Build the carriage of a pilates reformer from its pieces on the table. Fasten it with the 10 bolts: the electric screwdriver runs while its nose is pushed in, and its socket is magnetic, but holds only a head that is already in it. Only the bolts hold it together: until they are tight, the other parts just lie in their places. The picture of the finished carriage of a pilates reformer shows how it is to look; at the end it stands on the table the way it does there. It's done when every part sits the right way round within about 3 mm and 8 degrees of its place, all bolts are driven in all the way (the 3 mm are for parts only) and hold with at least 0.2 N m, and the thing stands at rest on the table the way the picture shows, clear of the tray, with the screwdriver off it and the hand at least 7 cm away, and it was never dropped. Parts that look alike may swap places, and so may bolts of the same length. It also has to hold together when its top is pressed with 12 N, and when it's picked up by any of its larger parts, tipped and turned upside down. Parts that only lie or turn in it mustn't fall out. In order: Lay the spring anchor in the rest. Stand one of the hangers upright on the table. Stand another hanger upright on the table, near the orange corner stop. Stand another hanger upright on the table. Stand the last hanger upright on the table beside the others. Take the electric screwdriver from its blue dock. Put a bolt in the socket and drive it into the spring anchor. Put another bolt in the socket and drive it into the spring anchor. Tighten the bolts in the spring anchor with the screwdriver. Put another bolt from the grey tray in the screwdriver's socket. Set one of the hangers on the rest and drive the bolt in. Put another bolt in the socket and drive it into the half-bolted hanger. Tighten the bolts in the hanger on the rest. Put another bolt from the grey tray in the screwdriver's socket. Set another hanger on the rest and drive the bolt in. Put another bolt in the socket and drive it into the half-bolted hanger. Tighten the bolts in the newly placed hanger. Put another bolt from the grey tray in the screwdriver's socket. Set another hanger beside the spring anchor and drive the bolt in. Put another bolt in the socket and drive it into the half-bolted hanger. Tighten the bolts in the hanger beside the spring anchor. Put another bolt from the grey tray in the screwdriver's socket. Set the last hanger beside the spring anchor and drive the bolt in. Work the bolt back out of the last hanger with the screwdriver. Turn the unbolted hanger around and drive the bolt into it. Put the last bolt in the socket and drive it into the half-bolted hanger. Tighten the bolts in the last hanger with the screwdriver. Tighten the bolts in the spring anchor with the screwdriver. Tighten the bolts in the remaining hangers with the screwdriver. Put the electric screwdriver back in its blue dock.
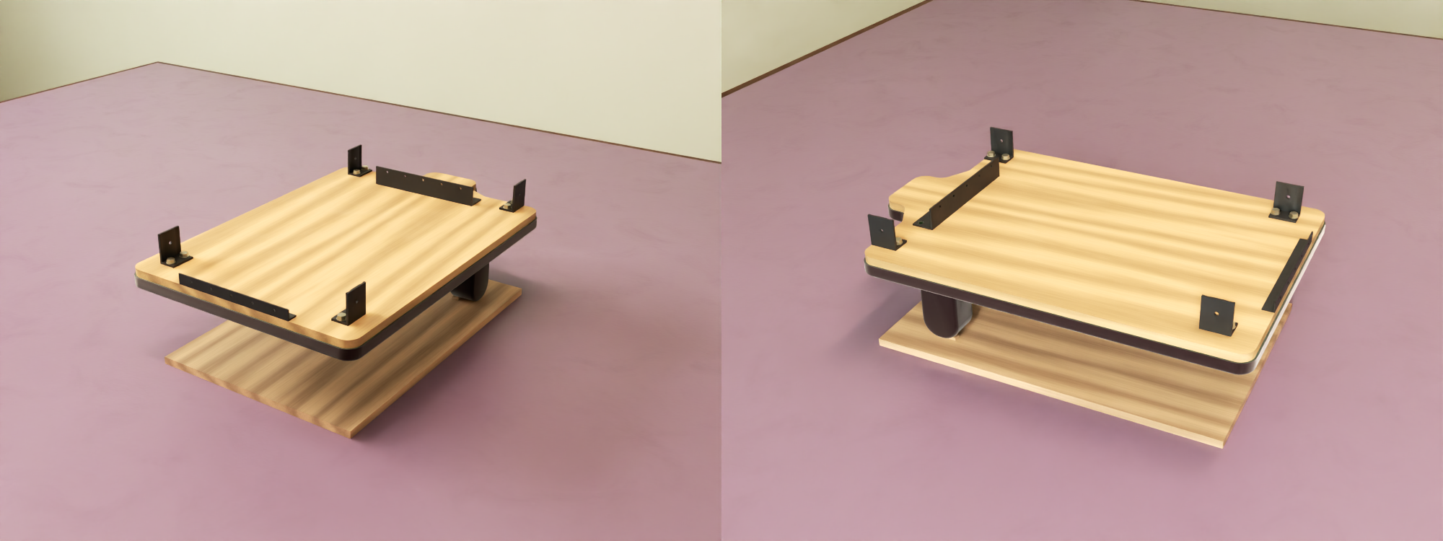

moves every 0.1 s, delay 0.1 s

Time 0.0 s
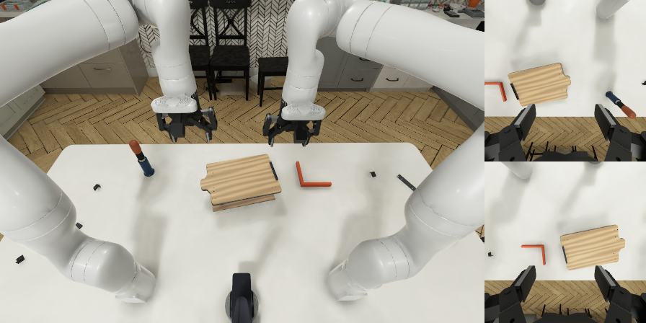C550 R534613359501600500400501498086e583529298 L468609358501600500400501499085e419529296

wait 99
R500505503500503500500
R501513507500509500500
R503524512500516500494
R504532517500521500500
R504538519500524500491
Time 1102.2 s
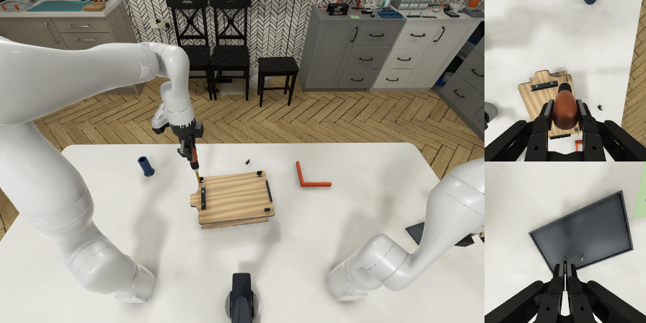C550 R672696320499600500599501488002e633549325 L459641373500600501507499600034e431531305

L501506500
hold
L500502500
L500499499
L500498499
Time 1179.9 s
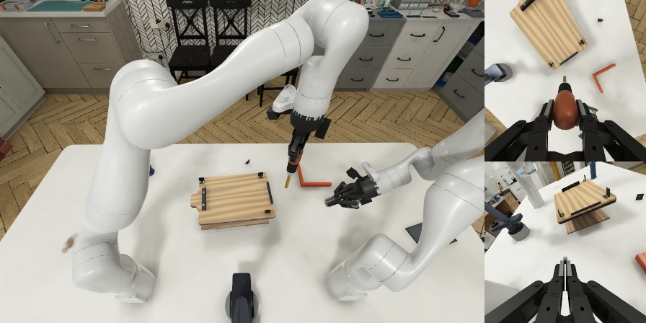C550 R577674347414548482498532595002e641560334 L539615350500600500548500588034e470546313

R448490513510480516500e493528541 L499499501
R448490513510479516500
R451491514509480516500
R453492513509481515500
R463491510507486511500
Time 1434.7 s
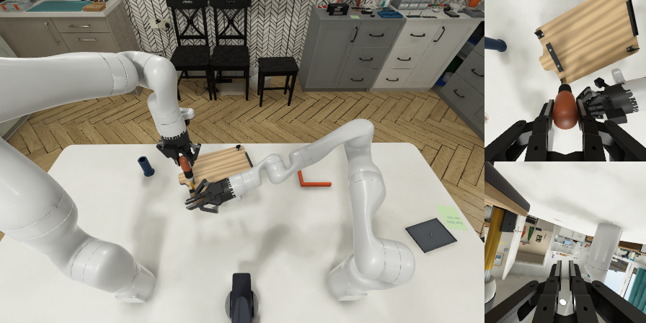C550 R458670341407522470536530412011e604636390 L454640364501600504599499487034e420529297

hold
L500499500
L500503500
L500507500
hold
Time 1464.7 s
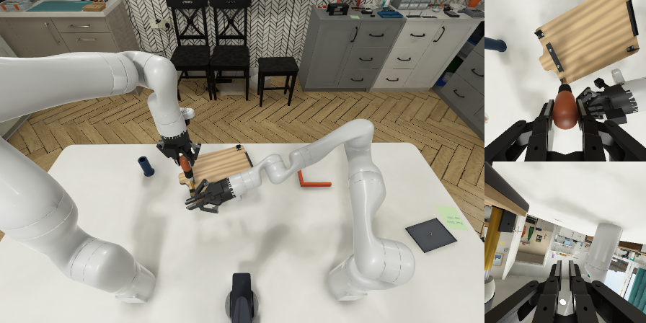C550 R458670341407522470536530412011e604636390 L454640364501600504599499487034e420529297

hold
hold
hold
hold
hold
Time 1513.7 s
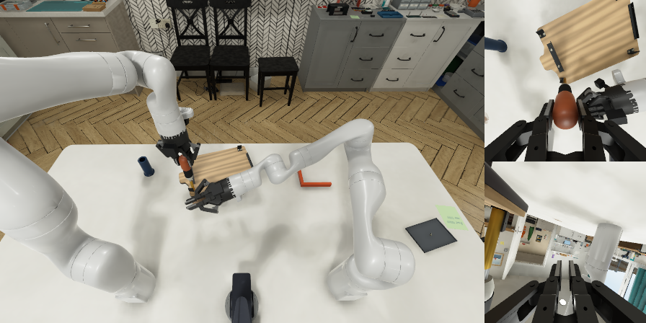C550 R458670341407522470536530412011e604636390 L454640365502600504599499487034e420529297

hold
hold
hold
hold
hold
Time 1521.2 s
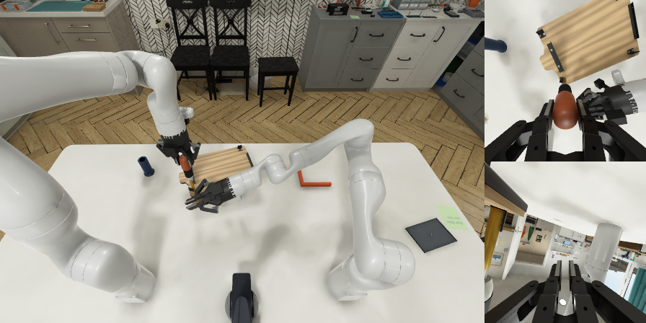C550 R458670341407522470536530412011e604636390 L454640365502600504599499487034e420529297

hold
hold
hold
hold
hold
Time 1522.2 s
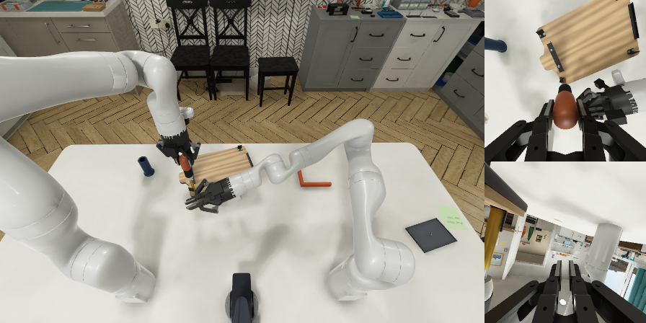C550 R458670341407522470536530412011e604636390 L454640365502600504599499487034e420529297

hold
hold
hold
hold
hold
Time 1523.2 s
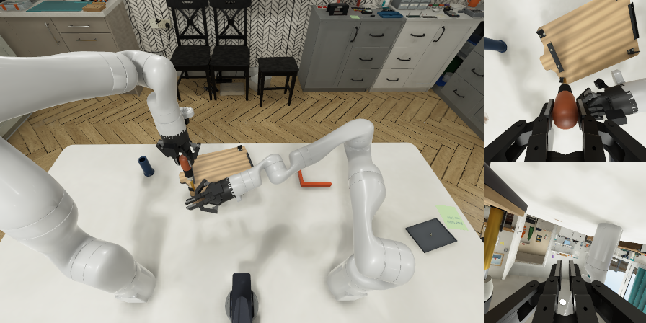C550 R458670341407522470536530412011e604636390 L454640365502600504599499488034e420529297

hold
hold
hold
hold
hold
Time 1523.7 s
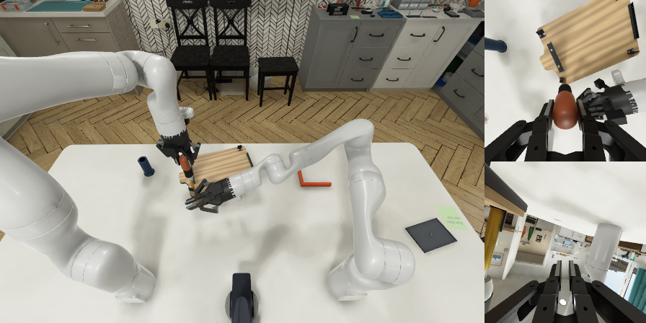C550 R458670341407522470536530412011e604636390 L454640365502600504599499487034e420529297

hold
hold
hold
hold
hold
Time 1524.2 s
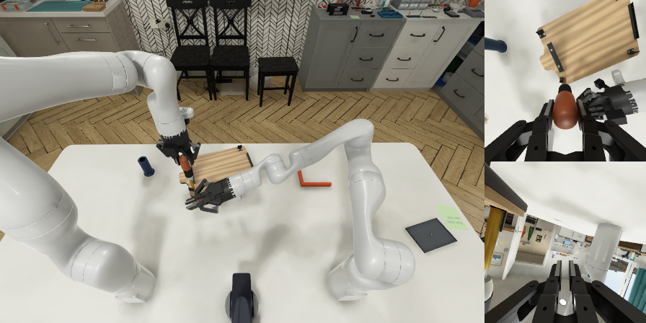C550 R458670341407522470536530412011e604636390 L454640365502600504599499487034e420529297

hold
hold
hold
hold
hold
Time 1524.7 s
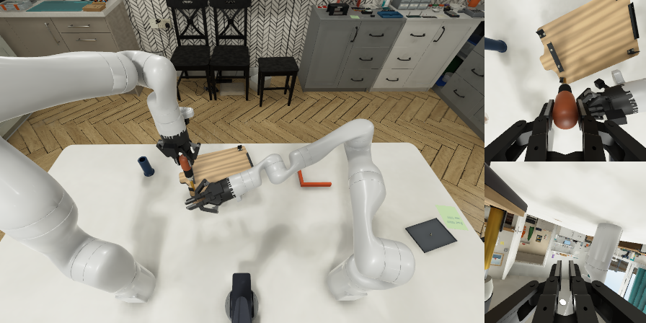C550 R458670341407522470536530412011e604636390 L454640365502600504599499487034e420529297

hold
hold
hold
hold
hold
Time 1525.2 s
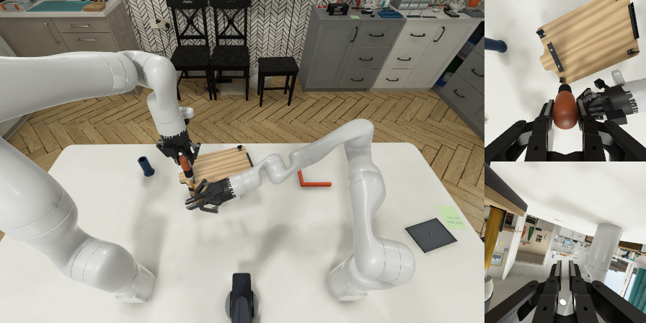C550 R458670341407522470536530412011e604636390 L454640365502600504599499487034e420529297

hold
hold
hold
hold
hold
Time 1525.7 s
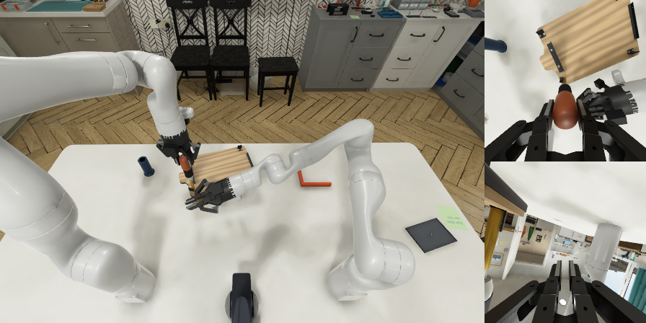C550 R458670341407522470536530412011e604636390 L454640365502600504599499488034e420529297

hold
hold
hold
hold
hold
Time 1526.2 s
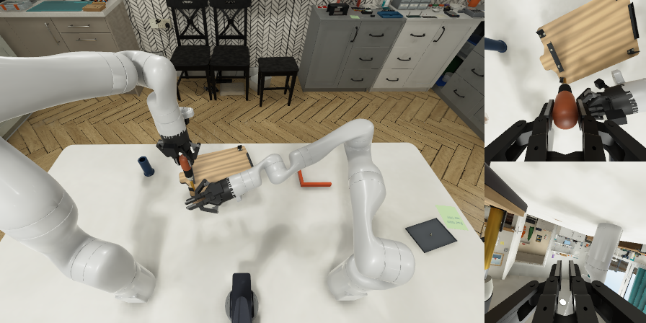C550 R458670341407522470536530412011e604636390 L454640365502600504599499488034e420529297

hold
hold
hold
hold
hold
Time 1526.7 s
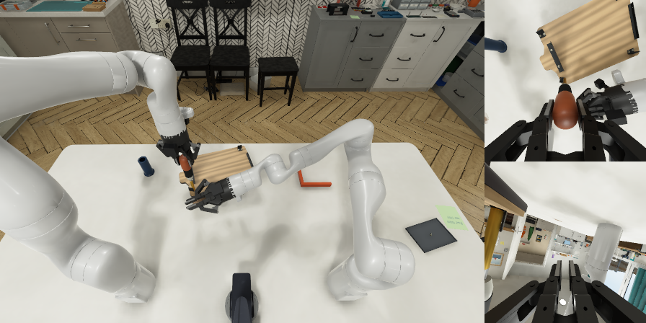C550 R458670341407522470536530412011e604636390 L454640365502600504599499487034e420529297

hold
hold
hold
hold
hold
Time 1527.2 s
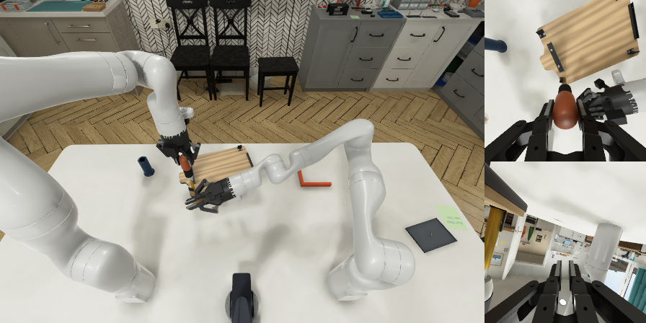C550 R458670341407522470536530412011e604636390 L454640365502600504599499487034e420529297

hold
hold
hold
hold
L500501501
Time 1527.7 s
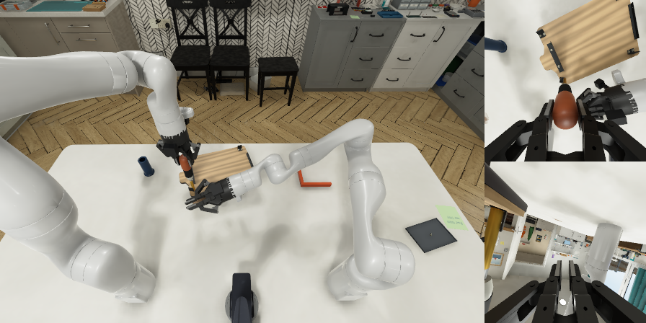C550 R458670341407522470536530412011e604636390 L454640365502600504599499488034e420529297

L501506501
L501508501
hold
L500501501
L500497501
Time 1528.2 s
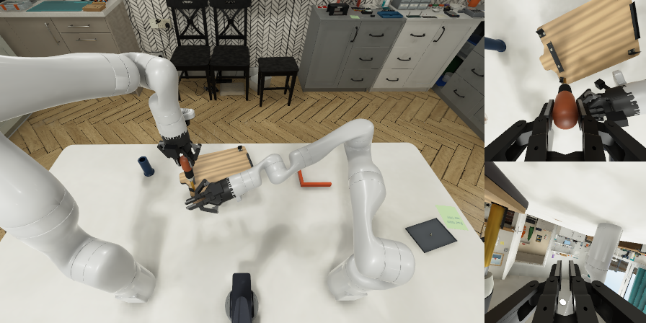C550 R458670341407522470536530412011e604636390 L454642365501600503599499488034e421529298

L500496501
L500495501
hold
L501497500
hold
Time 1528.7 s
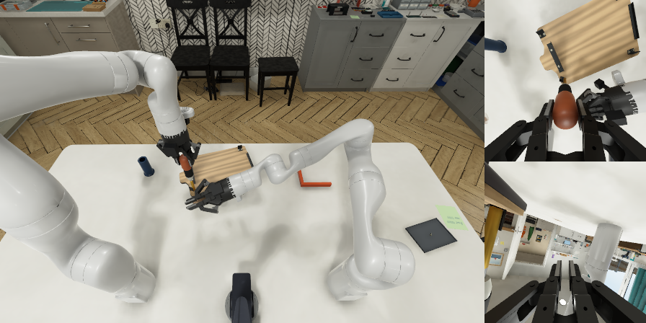C550 R458670341407522470536530412011e604636390 L454641365502600503599499487034e421529298

hold
hold
hold
hold
hold
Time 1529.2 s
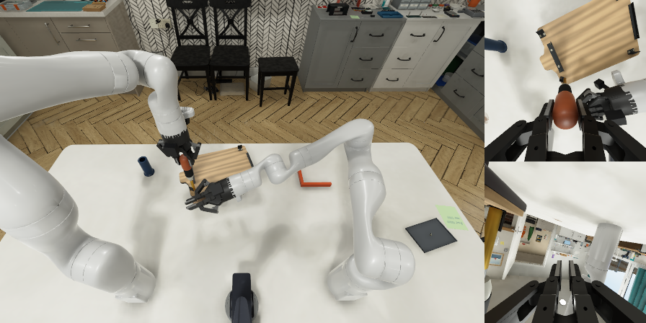C550 R458670341407522470536530412011e604636390 L454640365501600504599499488034e421529298

hold
hold
hold
hold
hold
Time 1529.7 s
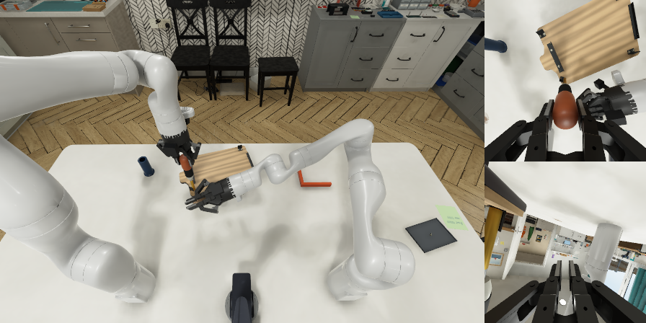C550 R458670341407522470536530412011e604636390 L454640365501600504599499488034e421529298

L500499500
hold
hold
hold
hold
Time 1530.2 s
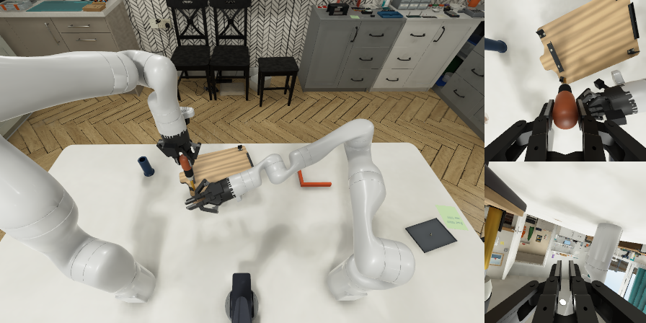C550 R458670341407522470536530412011e604636390 L454640365501600504599499487034e421529297

hold
hold
hold
hold
hold
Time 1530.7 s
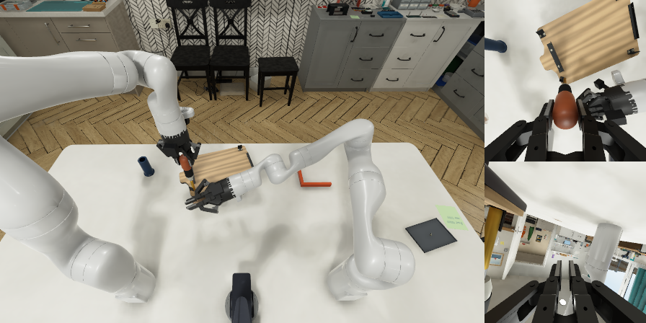C550 R458670341407522470536530412011e604636390 L454640365502600504599499487034e421529297

hold
hold
hold
hold
hold
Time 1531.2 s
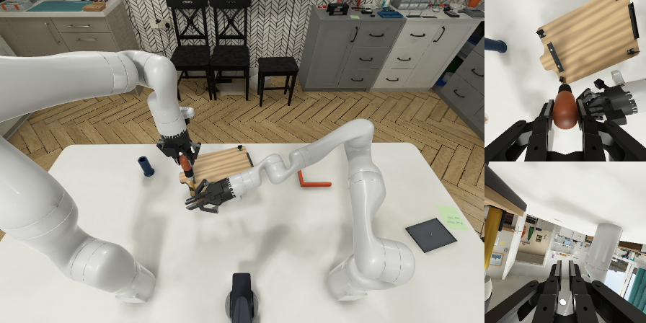C550 R458670341407522470536530412011e604636390 L454640365501600504599499488034e421529297

hold
hold
hold
hold
hold
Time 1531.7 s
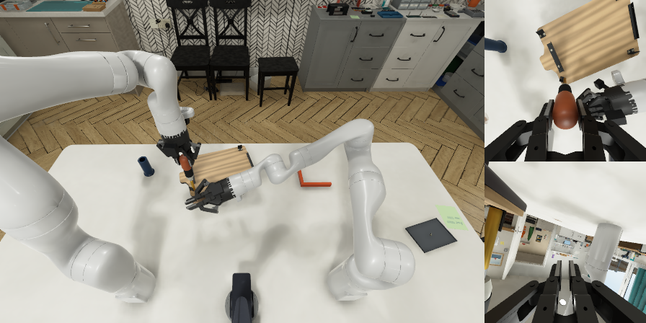C550 R458670341407522470536530412011e604636390 L454640365501600504599499488034e421529297

hold
hold
hold
hold
hold
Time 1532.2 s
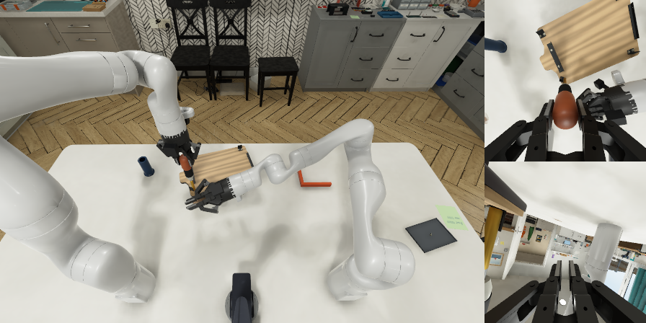C550 R458670341407522470536530412011e604636390 L454640365501600504599499488034e421529297

hold
hold
hold
hold
hold
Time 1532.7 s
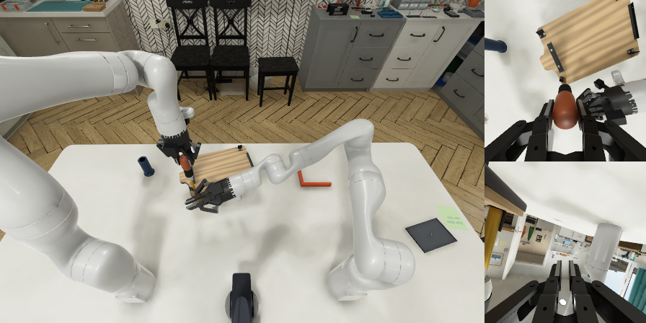C550 R458670341407522470536530412011e604636390 L454640365501600504599499487034e421529297

hold
hold
hold
hold
hold
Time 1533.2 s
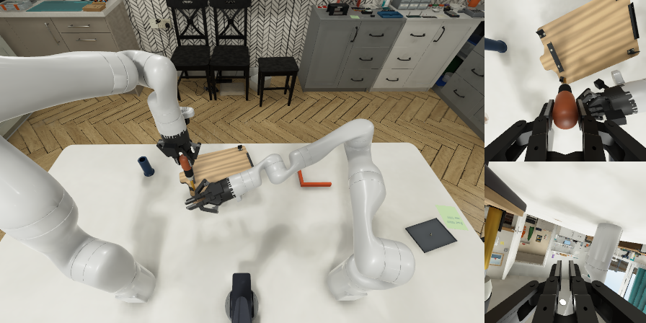C550 R458670341407522470536530412011e604636390 L454640365501600504599499487034e421529297

hold
hold
hold
hold
hold
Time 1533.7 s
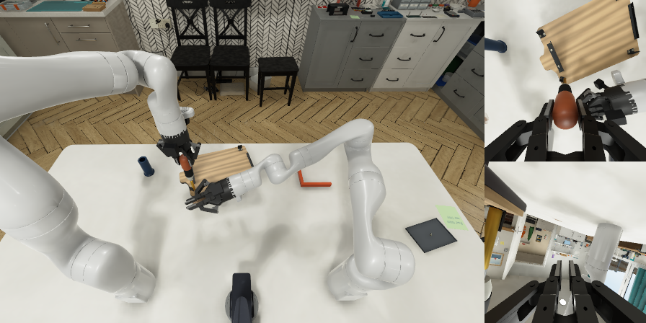C550 R458670341407522470536530412011e604636390 L454640365501600504599499487034e421529297

hold
hold
hold
hold
hold
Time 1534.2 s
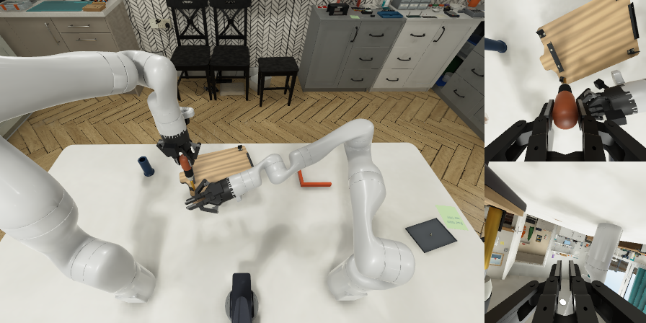C550 R458670341407522470536530412011e604636390 L454640365501600504599499487034e421529297

hold
hold
hold
hold
hold
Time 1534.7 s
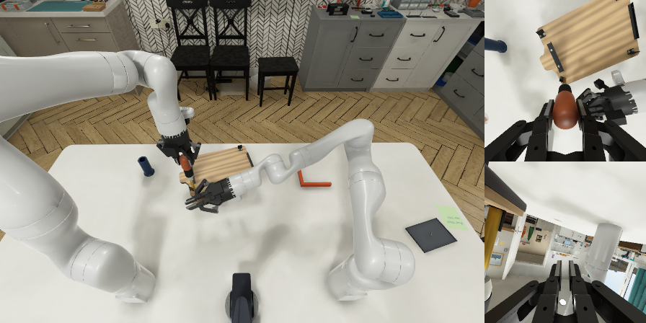C550 R458670341407522470536530412011e604636390 L454640365501600504599499487034e421529297

hold
hold
hold
hold
hold
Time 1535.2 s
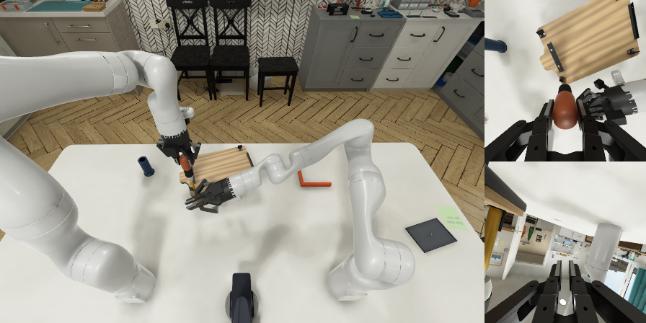C550 R458670341407522470536530412011e604636390 L454640365501600504599499487034e421529297

hold
hold
hold
hold
hold
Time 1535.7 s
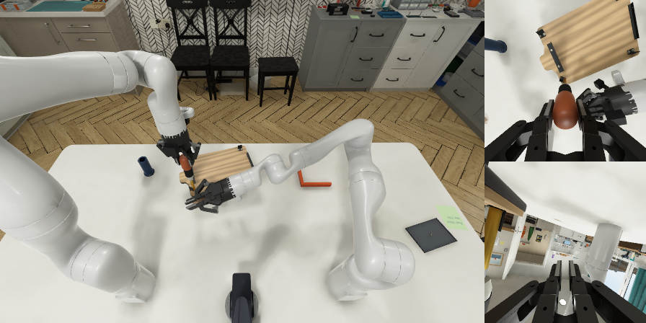C550 R458670341407522470536530412011e604636390 L454640365501600504599499488034e421529297

hold
hold
hold
hold
hold
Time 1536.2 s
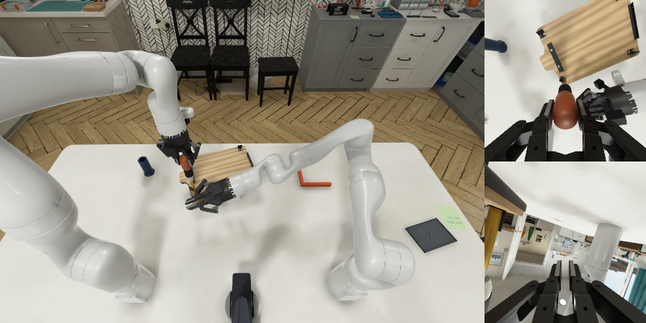C550 R458670341407522470536530412011e604636390 L454640365501600504599499487034e421529297

hold
hold
hold
hold
hold
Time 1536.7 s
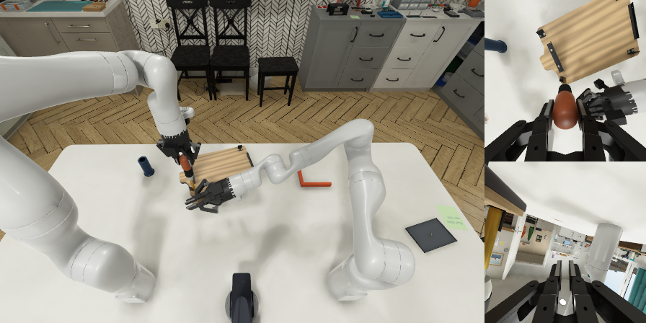C550 R458670341407522470536530412011e604636390 L454640365501600504599499487034e421529297

hold
hold
hold
hold
hold
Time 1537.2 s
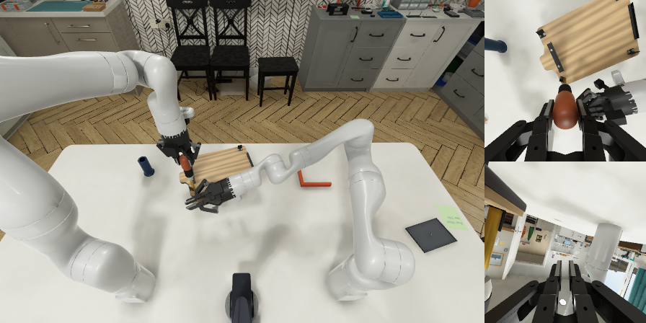C550 R458670341407522470536530412011e604636390 L454640365501600504599499488034e421529297

hold
hold
hold
hold
hold
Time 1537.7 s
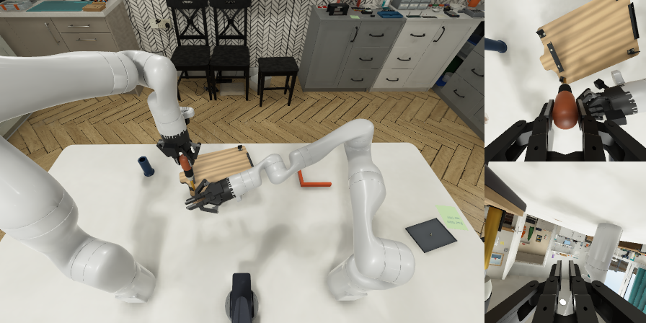C550 R458670341407522470536530412011e604636390 L454640365501600504599499487034e421529297

hold
hold
hold
hold
hold
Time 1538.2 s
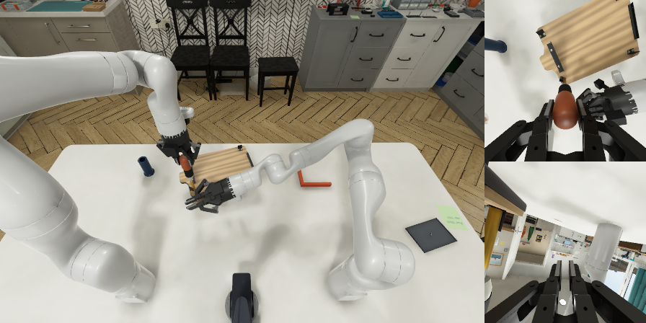C550 R458670341407522470536530412011e604636390 L454640365501600504599499487034e421529297

hold
hold
hold
hold
hold
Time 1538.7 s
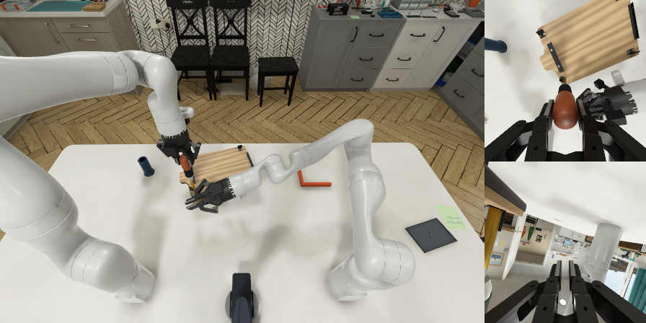C550 R458670341407522470536530412011e604636390 L454640365501600504599499488034e421529297

hold
hold
hold
hold
hold
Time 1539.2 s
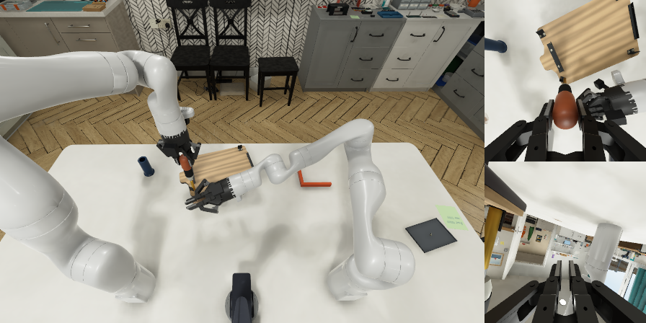C550 R458670341407522470536530412011e604636390 L454640365501600504599499487034e421529297

hold
L501499501500497499500
L501499502500494499500
L501498501500493499500
L501498501501494499500
